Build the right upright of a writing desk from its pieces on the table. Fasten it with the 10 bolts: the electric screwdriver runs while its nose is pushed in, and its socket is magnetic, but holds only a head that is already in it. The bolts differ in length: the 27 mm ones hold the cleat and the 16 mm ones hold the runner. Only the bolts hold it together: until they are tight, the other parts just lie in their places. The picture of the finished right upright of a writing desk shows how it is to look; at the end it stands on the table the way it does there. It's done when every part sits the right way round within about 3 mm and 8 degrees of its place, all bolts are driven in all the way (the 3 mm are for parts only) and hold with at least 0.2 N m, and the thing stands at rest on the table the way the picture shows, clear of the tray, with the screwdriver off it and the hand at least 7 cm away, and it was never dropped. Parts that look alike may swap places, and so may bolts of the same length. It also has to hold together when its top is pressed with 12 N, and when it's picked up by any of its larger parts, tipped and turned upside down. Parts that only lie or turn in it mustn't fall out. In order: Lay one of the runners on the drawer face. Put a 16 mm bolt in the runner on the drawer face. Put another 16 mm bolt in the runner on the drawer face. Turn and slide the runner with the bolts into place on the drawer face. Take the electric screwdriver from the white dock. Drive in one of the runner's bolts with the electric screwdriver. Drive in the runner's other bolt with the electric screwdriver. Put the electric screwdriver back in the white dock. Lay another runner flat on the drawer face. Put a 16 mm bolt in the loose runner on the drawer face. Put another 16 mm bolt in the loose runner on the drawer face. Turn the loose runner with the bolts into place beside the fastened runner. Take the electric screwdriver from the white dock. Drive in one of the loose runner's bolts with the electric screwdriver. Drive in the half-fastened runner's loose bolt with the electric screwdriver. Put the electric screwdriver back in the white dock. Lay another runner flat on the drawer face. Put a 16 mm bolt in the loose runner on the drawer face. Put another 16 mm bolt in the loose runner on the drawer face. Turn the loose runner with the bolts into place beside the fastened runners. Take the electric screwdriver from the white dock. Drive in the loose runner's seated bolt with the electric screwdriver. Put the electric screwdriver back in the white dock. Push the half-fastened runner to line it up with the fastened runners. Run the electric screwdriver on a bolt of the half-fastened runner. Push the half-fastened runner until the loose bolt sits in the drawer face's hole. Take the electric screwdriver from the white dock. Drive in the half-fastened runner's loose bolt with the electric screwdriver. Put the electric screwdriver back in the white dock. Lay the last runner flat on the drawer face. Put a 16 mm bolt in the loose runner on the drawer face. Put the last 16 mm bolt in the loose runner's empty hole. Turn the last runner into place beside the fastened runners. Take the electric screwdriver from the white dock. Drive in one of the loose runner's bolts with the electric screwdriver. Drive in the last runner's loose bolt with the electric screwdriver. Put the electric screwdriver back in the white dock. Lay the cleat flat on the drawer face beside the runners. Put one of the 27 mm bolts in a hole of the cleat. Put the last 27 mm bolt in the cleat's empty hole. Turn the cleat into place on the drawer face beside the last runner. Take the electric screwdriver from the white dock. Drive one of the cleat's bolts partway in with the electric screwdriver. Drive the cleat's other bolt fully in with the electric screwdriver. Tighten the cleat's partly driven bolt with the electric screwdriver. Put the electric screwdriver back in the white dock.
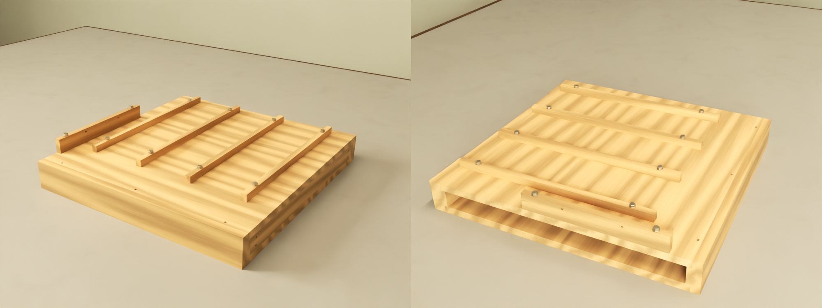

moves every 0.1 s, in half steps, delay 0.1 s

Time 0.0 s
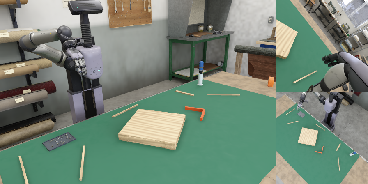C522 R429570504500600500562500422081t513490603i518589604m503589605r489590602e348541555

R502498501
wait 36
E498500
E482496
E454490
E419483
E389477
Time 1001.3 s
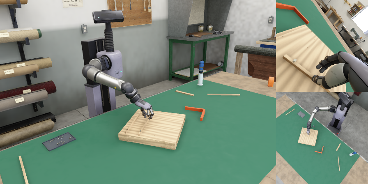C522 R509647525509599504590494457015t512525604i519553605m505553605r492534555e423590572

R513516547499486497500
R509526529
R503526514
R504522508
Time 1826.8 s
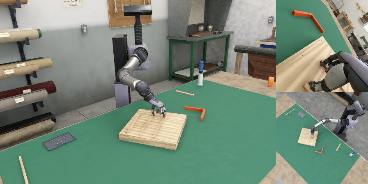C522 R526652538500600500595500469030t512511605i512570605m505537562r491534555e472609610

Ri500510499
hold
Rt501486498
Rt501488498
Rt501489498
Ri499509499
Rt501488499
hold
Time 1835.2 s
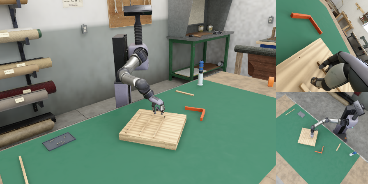C522 R526648538500600500595500469015t513520605i513559605m505537563r491534556e472607609

hold
hold
hold
hold
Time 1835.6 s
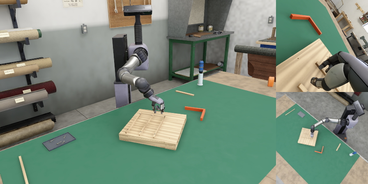C522 R526647538500600500595500469015t513520605i512559606m505537563r491534556e472607609

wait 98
Rt500499500i500502500
R502500502500504500500t500490500i500510500
R504504500500510500500t500482500i500518500
R504504500500510500500t500475500i500524499
R504502502t500478498i500521498
hold
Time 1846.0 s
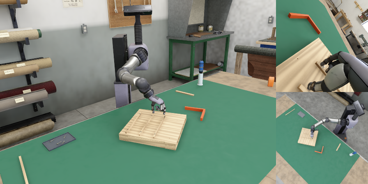C522 R526647537500600500594500466040t513504605i512576606m505537563r491534556e472607610

hold
hold
hold
hold
hold
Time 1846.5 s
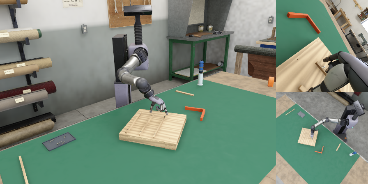C522 R526647538500600500594500465060t512490603i512589604m505537563r491534556e471607610

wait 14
R502500502
R502504502
R500508504
R500512504
R500512504
R500512504
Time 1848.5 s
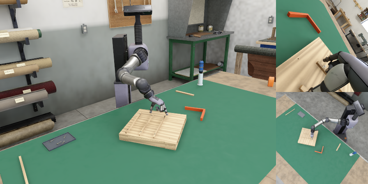C522 R526648538500600500593500465060t512490603i512589604m505537563r491534556e471608610

R500510502
hold
hold
R502500502
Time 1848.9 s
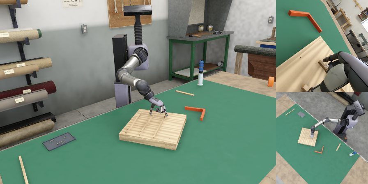C522 R526650538500600500594500465060t512490603i512589604m505537563r491534556e471608610

hold
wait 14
R502502502
hold
R500504502
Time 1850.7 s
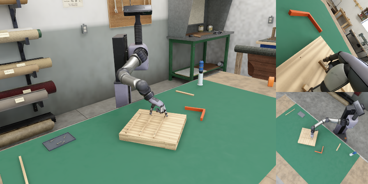C522 R526651538500600500594500465060t512490603i512589604m505537563r491534556e471608610

R500504502
R500506502
R500506502
hold
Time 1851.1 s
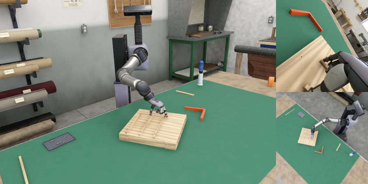C522 R526652538500600500594500465060t512490603i512589604m505537563r491534556e471608610

R500502502
hold
R502500502
hold
Ri501500500
hold
Ri501499500
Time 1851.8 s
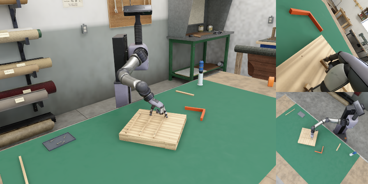C522 R526652538500600500593500465060t512490603i513589604m505537563r491534556e471609610

hold
R500500502
Ri500501500
hold
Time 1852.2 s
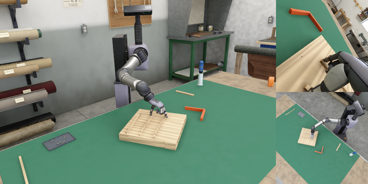C522 R526652538500600500593500465060t512490603i513588604m505537563r491534556e471609610

hold
Ri500501500
hold
hold
hold
Ri500499500
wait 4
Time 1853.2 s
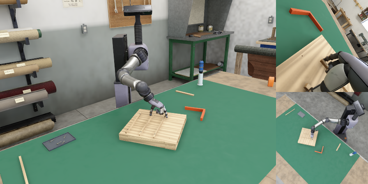C522 R526653538500600500593500465060t512490603i513589603m505537563r491534556e471609610

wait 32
Rt500502501i499498501
hold
Ri500498501
Ri500497501
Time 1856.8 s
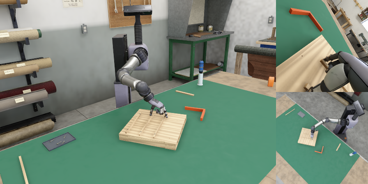C522 R526653538500600500594500465059t512491603i512589604m505537563r491534556e471609610

hold
Ri500497501
Ri500497501
hold
Ri500496501
hold
Rt501501500
hold
Rt501502500
Ri500496501
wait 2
Rt500500499i501497501
Rt500499499i501498501
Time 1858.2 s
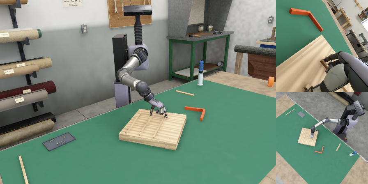C522 R526653538500600500594500465057t513492603i513587604m505537563r491534556e471609610

Ri501498500
Rt500500501i500497501
Rt500499501i500496501
Ri500495501
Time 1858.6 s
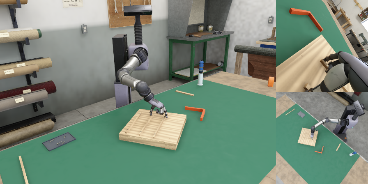C522 R526653538500600500593500464059t513491603i513588604m505537563r491534556e471609610

Ri500494501
Rt500499500i500494502
Ri500493502
Ri500492502
Ri500491502
hold
Ri501491502
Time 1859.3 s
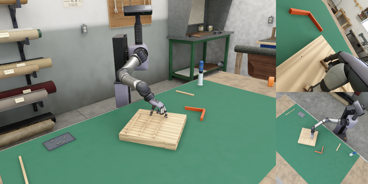C522 R526653538500600500594500465059t513489603i513585605m505537563r491534556e471609610

Ri501490502
hold
hold
Ri500490502
hold
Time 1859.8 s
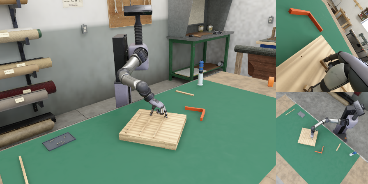C522 R526653538500600500593500465059t513489603i513585605m505537563r491534556e471609610

hold
hold
Rt499501500
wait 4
Rt500501501
hold
hold
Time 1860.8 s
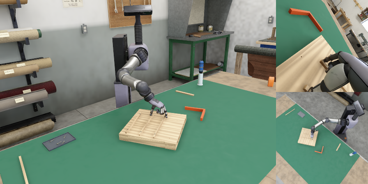C522 R526653538500600500594500465059t512489603i513584605m505537563r491534556e471609610

Ri501490502
hold
hold
Rt501502500
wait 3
Ri500490502
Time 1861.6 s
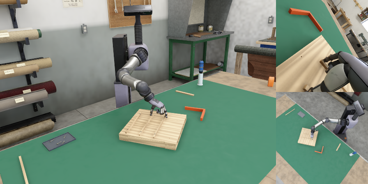C522 R526653538500600500594500465057t513491603i513585605m505537563r491534556e471609610

Rt500501500
hold
Rt500502500
hold
Rt500503501
Rt500503501
Rt500503500
Rt500503500
hold
Rt500503501
hold
hold
hold
Rt500503500
hold
hold
hold
hold
hold
hold
Rt499502500
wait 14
Rt500502500
hold
hold
hold
hold
